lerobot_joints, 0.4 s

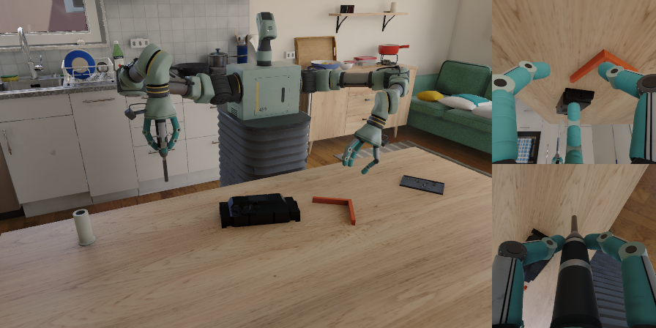R joints 131 73 -112 88 -133 139 -30, 412 -521 257, 0 -1 -100, -99 17 0, 24, tips 0 -20 145, 18 11 146, -16 9 145. L joints 99 41 -102 100 -89 71 63, 508 115 114, 0 -45 -89, 86 45 -23, 64, tips 0 40 147, 34 -20 147, -35 -20 147. Torso joints 256. Base. Camera 1374 -695 625, -83 38 -41, 42 91 -1
{"right_j1.pos": 131.3, "right_j2.pos": 73.3, "right_j3.pos": -111.5, "right_j4.pos": 87.8, "right_j5.pos": -132.7, "right_j6.pos": 139.2, "right_j7.pos": -29.5, "right_grip.pos": 17, "right_thumb_x.pos": 0.0, "right_thumb_y.pos": -19.8, "right_thumb_z.pos": 144.7, "right_index_x.pos": 18.5, "right_index_y.pos": 11.0, "right_index_z.pos": 145.7, "right_middle_x.pos": -15.7, "right_middle_y.pos": 8.9, "right_middle_z.pos": 144.5, "left_j1.pos": 98.7, "left_j2.pos": 41.5, "left_j3.pos": -101.8, "left_j4.pos": 100.2, "left_j5.pos": -88.7, "left_j6.pos": 71.4, "left_j7.pos": 63.0, "left_grip.pos": 45, "left_thumb_x.pos": 0.0, "left_thumb_y.pos": 40.1, "left_thumb_z.pos": 147.0, "left_index_x.pos": 34.4, "left_index_y.pos": -19.8, "left_index_z.pos": 147.2, "left_middle_x.pos": -34.8, "left_middle_y.pos": -20.4, "left_middle_z.pos": 147.1, "t1.pos": 255.6, "forward.pos": 0.0, "left.pos": 0.0, "turn_left.pos": 0.0}

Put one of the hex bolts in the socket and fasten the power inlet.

{"right_j1.pos": 131.4, "right_j2.pos": 73.2, "right_j3.pos": -111.6, "right_j4.pos": 87.7, "right_j5.pos": -132.8, "right_j6.pos": 139.3, "right_j7.pos": -29.6, "right_grip.pos": 6, "right_thumb_x.pos": 0.0, "right_thumb_y.pos": -0.5, "right_thumb_z.pos": 134.8, "right_index_x.pos": -8.8, "right_index_y.pos": -5.8, "right_index_z.pos": 126.7, "right_middle_x.pos": 8.6, "right_middle_y.pos": -4.8, "right_middle_z.pos": 127.7, "left_j1.pos": 98.7, "left_j2.pos": 41.5, "left_j3.pos": -101.8, "left_j4.pos": 100.2, "left_j5.pos": -88.7, "left_j6.pos": 71.4, "left_j7.pos": 63.0, "left_grip.pos": 45, "left_thumb_x.pos": 0.0, "left_thumb_y.pos": 40.0, "left_thumb_z.pos": 147.0, "left_index_x.pos": 34.2, "left_index_y.pos": -19.6, "left_index_z.pos": 147.1, "left_middle_x.pos": -34.5, "left_middle_y.pos": -20.3, "left_middle_z.pos": 147.1, "t1.pos": 255.6, "forward.pos": -0.4, "left.pos": 13.9, "turn_left.pos": 0.0}
